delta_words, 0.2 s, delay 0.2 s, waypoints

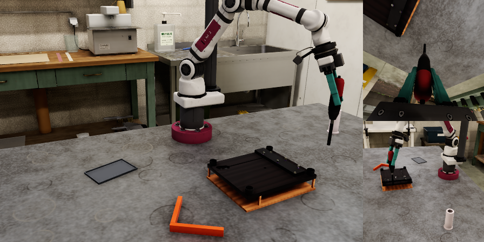R 478 284 974, 32 93 -20, 53 0 85, 34. Camera 537, 0 34 94, 100 0 0

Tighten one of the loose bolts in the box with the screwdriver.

R left 77 down 7 near 57 cw 5 close 34
